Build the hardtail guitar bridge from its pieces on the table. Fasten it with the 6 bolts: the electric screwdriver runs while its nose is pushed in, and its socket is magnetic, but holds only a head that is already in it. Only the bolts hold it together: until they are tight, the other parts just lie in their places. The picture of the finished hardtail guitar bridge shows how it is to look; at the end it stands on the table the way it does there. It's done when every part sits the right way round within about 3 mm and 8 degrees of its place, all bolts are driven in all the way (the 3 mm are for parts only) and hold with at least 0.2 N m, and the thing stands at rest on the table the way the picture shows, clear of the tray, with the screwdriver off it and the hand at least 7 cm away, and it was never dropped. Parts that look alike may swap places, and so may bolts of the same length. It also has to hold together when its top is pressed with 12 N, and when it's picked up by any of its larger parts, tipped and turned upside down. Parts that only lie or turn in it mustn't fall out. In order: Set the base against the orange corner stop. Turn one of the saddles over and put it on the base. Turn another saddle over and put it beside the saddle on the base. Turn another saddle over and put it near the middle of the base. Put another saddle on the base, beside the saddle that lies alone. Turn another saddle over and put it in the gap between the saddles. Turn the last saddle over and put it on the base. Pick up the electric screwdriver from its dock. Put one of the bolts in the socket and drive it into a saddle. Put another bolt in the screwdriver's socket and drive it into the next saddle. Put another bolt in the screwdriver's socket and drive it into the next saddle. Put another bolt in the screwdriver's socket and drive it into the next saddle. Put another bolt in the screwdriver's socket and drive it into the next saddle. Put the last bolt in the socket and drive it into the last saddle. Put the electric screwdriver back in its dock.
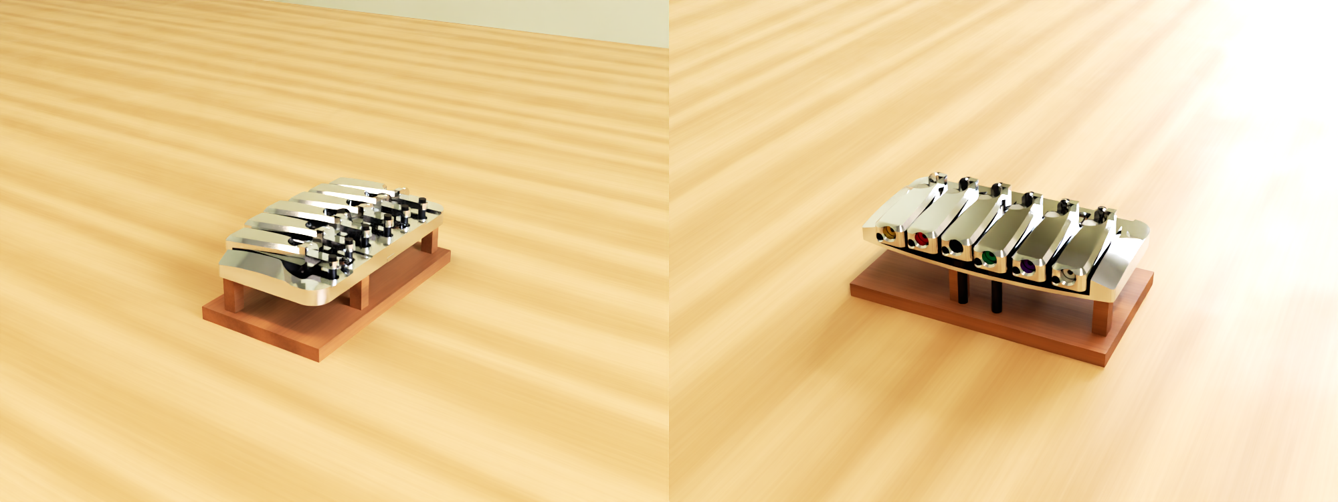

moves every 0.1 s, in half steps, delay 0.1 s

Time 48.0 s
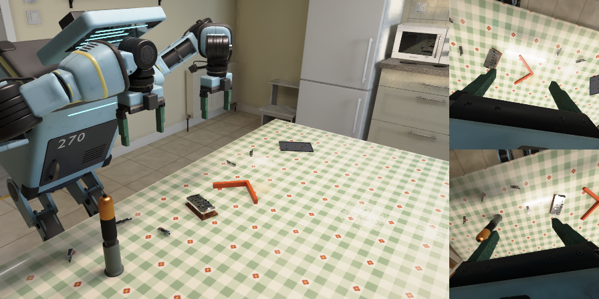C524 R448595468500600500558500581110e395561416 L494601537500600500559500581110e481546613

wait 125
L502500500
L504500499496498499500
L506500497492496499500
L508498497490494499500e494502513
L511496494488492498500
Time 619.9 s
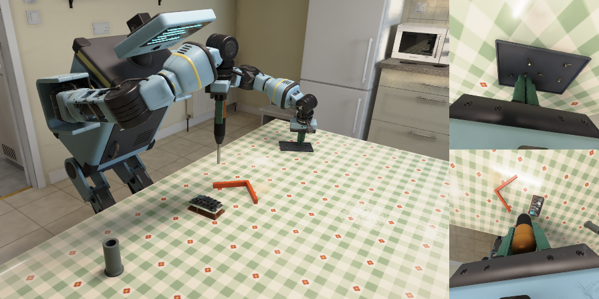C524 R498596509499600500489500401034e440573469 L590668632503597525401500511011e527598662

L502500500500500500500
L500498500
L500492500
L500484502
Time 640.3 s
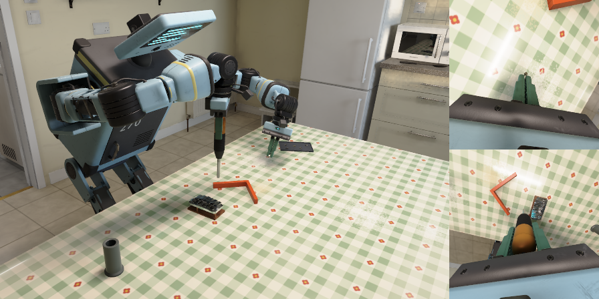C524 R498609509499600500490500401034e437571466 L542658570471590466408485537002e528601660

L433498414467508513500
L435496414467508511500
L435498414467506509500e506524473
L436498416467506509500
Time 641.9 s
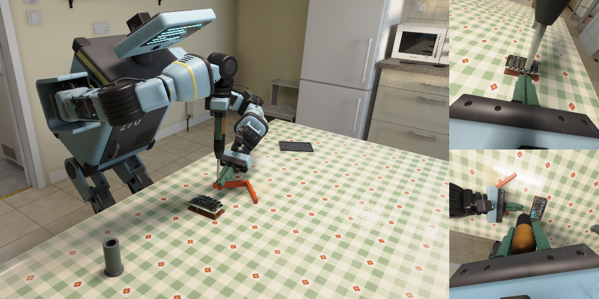C524 R498609509499600500490500401034e437571466 L498653510453547425415500553002e530622628

L500500500
hold
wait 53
L500498500
L500494500
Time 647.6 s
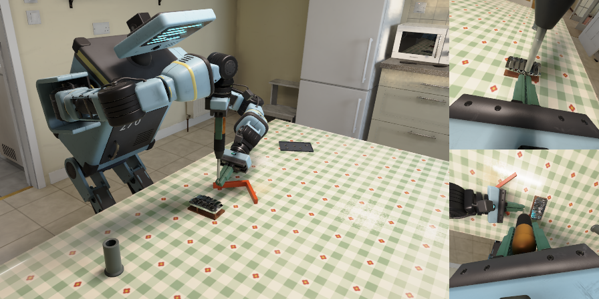C524 R498609509499600500489500401034e437571466 L498653510453547425415500553002e530622628

L500492500
L500490500
L500492500
L500494500
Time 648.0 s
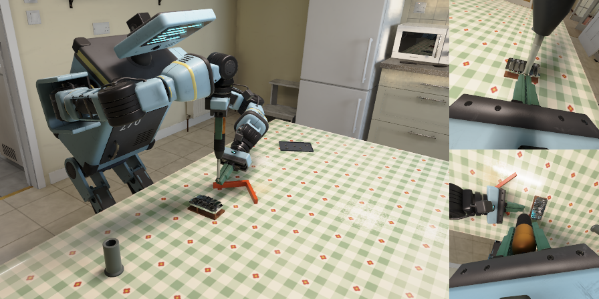C524 R498609509499600500489500401034e437571466 L498651510453547425415500553002e530621628

hold
L500496500
hold
L500496500
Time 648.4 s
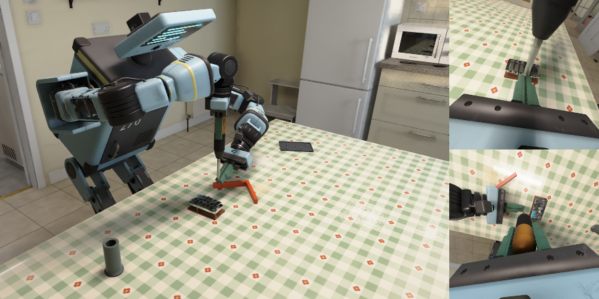C524 R498609509499600500489500401034e437571466 L498650510453547425415500553002e530620628

hold
L500498500
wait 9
R500498500
R500496500
R502496500
R502496500
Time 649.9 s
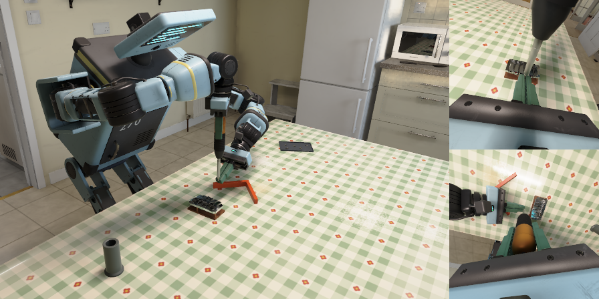C524 R498609509499600500490500401034e437571466 L498650510453547425415500553002e530620628

hold
R500496500
R500496502
R498496502
hold
R496496501
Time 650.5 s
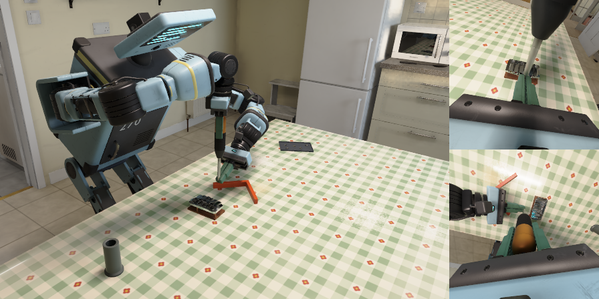C524 R498609510499600500490500401034e437571466 L498650510453547425415500553002e530620628

R498496498
hold
R500498498
R500498498
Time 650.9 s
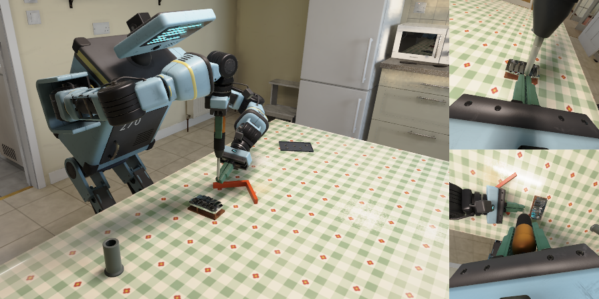C524 R498608509499600500489500401034e436571466 L498650510453547425415500553002e530620628

R502496500500510500500
R502496502500526500500
R501496504500536500500
R500498502500538500500
